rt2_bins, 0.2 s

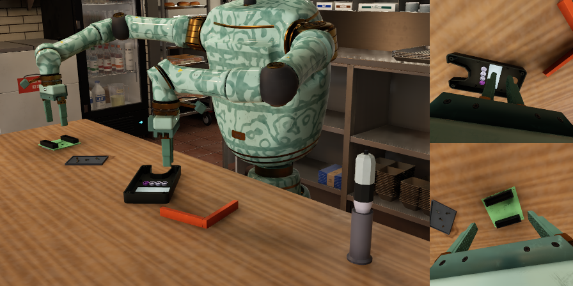R 515 -509 851, 0 7 -100, -1 -100 -7, 110. L 486 95 850, 1 0 -100, 71 71 1, 22. Base. Camera 1209 1150 1266, -61 -74 -28, -76 64 -2

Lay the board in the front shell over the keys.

0 128 127 108 120 127 147 0 123 162 131 128 128 128 204 128 128 128
